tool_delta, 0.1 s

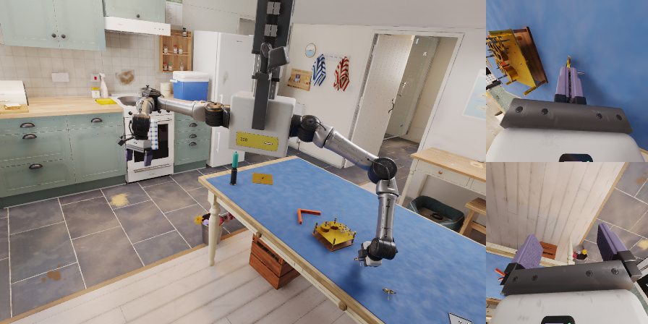R -426 542 1191, -7 98 -16, -93 0 38, 94. L 623 835 1002, -1 80 60, 2 60 -80, 1. Base. Camera 884, 4 39 92, 100 -10 0

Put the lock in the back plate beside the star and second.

R500500500 L504498492500505507499 B500500500
